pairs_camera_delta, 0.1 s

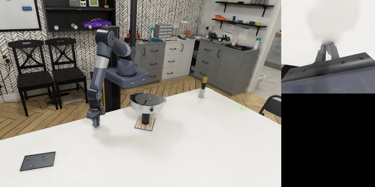R -285 202 1221, -5 88 47, -50 39 -78, 17. Base. Camera 776, 5 -88 -46

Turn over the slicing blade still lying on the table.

position x=+0 y=-1 z=+0 rotation rx=+0.0 ry=+0.5 rz=+0.2 grip=+14
